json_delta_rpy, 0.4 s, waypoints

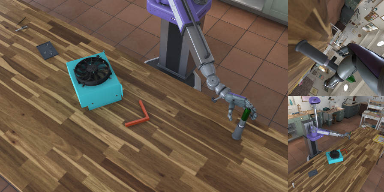R 522 741 131, 77 62 -12, -63 78 -4, 93, tips 15 -10 122, 21 104 119, 4 105 123, -12 106 119, -28 102 98. Base. Camera 1497 856 1344, -52 -37 -77, -59 81 0

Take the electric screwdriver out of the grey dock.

{"arm": {"position": {"x": 56.7, "y": 42.3, "z": -0.6}, "thumb": {"thumb_x": 0.1, "thumb_y": 0.1, "thumb_z": 0.0}, "index": {"index_x": 0.0, "index_y": 0.2, "index_z": 0.1}, "middle": {"middle_x": 0.0, "middle_y": 0.2, "middle_z": 0.0}, "ring": {"ring_x": -0.1, "ring_y": -0.5, "ring_z": 0.0}, "little": {"little_x": 0.0, "little_y": 0.0, "little_z": -0.4}}}
